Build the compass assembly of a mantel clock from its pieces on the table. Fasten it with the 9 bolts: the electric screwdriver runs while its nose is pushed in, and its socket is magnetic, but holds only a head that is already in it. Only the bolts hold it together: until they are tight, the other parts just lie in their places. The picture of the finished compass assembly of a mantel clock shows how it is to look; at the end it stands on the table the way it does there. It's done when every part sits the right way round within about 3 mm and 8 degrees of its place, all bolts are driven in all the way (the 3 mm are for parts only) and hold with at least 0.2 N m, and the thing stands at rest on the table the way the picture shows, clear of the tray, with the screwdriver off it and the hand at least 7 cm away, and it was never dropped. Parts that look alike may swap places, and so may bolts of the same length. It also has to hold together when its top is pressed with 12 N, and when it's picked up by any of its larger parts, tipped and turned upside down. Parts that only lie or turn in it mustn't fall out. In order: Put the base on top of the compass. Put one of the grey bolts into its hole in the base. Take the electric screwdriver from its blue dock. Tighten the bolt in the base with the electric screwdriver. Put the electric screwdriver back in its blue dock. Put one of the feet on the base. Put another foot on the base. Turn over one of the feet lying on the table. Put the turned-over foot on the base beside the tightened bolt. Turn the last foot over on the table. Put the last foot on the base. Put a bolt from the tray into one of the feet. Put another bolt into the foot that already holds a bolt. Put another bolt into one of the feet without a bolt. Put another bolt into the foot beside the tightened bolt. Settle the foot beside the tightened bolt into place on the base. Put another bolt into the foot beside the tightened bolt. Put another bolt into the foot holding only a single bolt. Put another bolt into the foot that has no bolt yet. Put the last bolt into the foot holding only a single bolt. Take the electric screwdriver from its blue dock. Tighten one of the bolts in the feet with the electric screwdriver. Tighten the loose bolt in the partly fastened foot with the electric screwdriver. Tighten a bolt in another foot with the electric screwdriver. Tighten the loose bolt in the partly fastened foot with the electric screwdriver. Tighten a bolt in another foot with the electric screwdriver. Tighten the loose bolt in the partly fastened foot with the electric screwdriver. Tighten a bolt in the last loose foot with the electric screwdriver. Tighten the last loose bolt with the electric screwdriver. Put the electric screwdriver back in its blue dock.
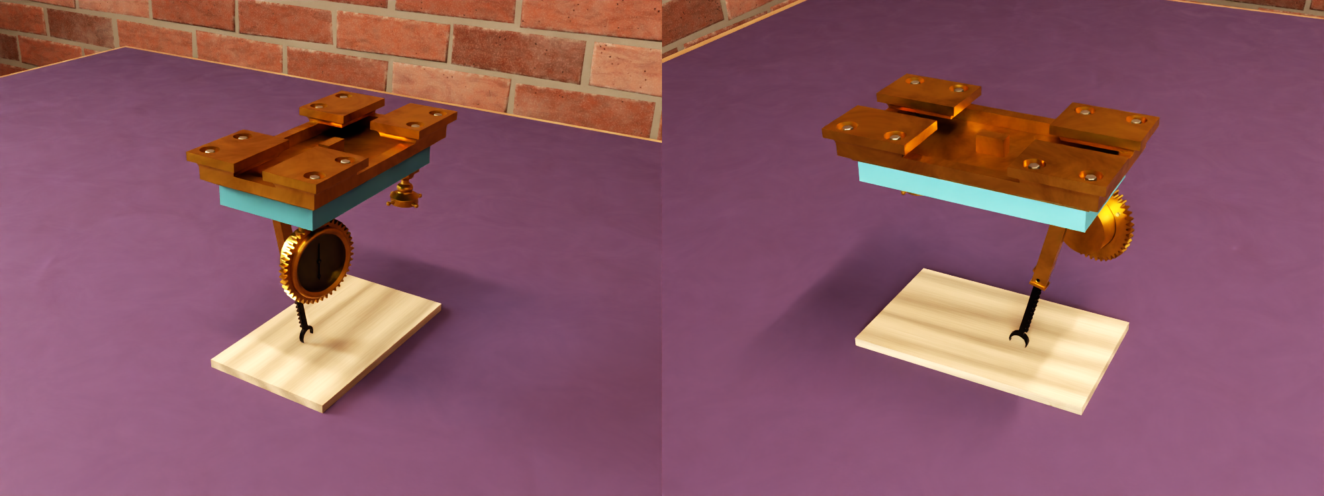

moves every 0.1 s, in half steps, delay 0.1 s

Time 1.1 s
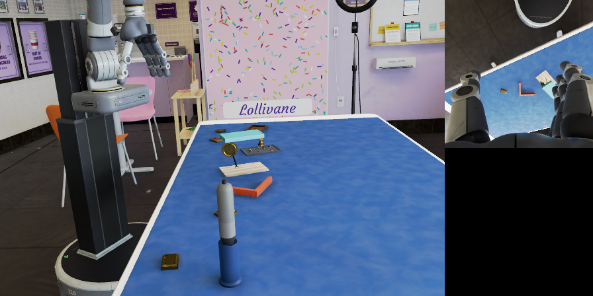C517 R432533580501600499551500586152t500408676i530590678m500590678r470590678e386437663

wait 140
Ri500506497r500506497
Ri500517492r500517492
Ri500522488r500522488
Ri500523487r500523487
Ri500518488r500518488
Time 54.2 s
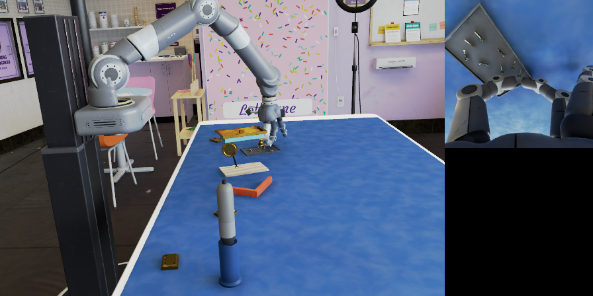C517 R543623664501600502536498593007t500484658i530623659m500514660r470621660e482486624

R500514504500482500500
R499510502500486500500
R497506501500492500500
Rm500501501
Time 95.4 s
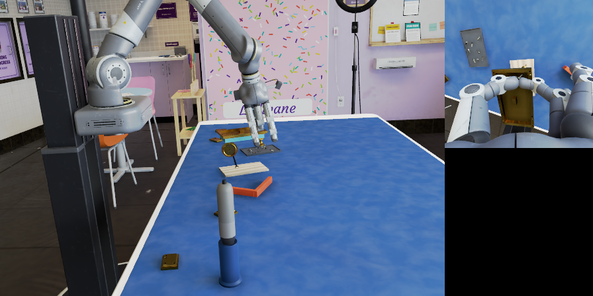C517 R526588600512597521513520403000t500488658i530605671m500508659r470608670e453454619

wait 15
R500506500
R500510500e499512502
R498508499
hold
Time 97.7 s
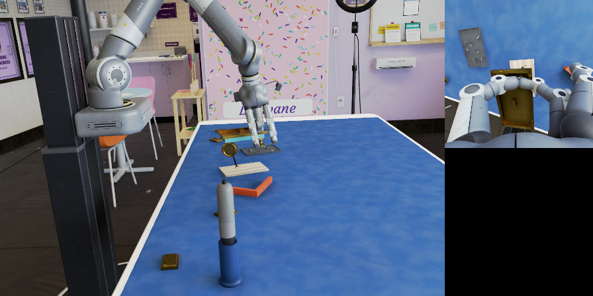C517 R526589600512597521513520403000t500488658i530605671m500508659r470608670e453456620

hold
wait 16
Rr500506496
Rt500501500m500499500r500503498
Rt500499500m500501500r500499500
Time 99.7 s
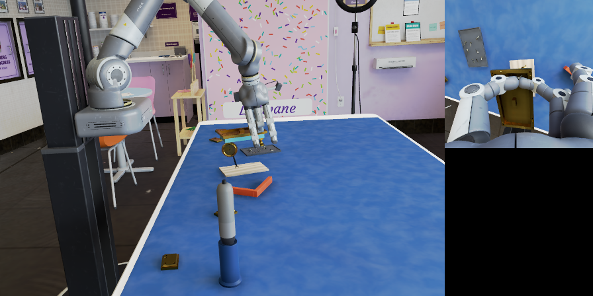C517 R526589600512597521513520403000t500488658i530605671m500508659r470610669e453456620

Rt500498500m500502500r500498502
Rt500496500i500506496m500505500r500504497
Ri500512492m500505501r500511492
hold
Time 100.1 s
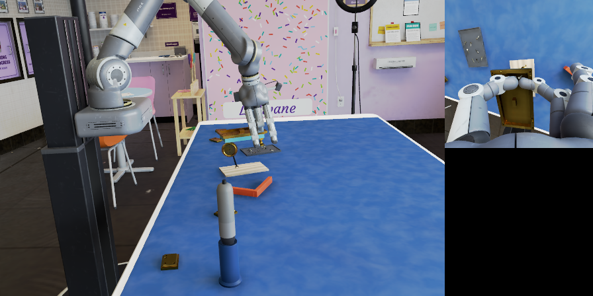C517 R526589600512597521513520403004t500485658i530613666m500512659r470614666e453456620

Ri500508495m500504501r500507495
hold
Rm500504501
Rm500503502
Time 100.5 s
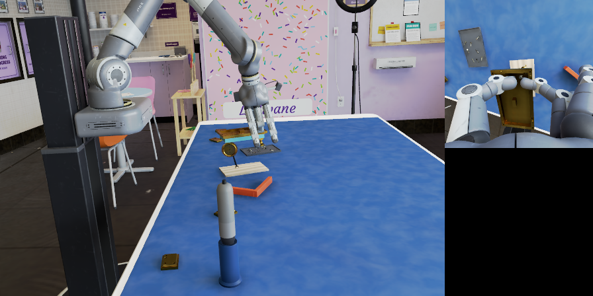C517 R526589600512597521513520403006t500484658i530618662m500513659r470619662e453456620

Rm500503502
hold
Rm500503502
hold
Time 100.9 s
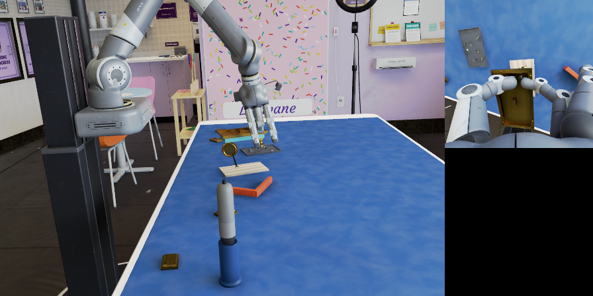C517 R526589600512597521513519403007t500484658i530618662m500514659r470619662e453456620

hold
hold
hold
hold
